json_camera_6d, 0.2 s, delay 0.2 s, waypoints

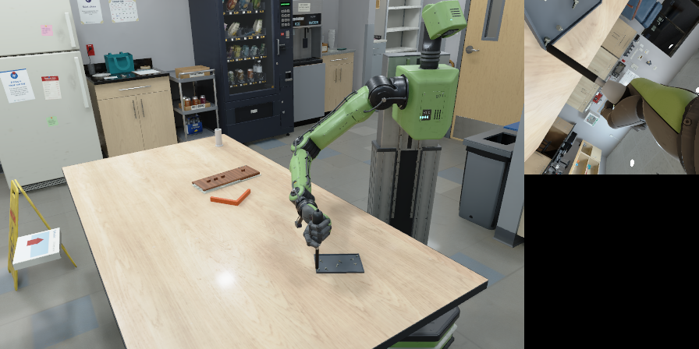R 133 191 1137, -48 40 -78, 88 18 -44, 0, tips 35 64 103, 20 38 68, 6 36 68, -9 33 62. Base. Camera 778, -4 -92 -40
{"arm": {"position": [0.133, 0.191, 1.137], "rotation": [0.037, 0.897, 0.441, 0.879, 0.181, -0.442], "gripper": 0.000, "thumb": [0.035, 0.064, 0.103], "index": [0.020, 0.038, 0.068], "middle": [0.006, 0.036, 0.068], "ring": [-0.009, 0.033, 0.062]}, "base": [0.000, 0.000, 0.000]}

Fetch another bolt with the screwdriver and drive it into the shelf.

{"arm": {"position": [0.129, 0.192, 1.136], "rotation": [0.039, 0.895, 0.445, 0.876, 0.183, -0.446], "gripper": 0.000, "thumb": [0.034, 0.065, 0.102], "index": [0.022, 0.045, 0.058], "middle": [0.005, 0.045, 0.058], "ring": [-0.011, 0.043, 0.053]}, "base": [0.000, 0.000, 0.001]}
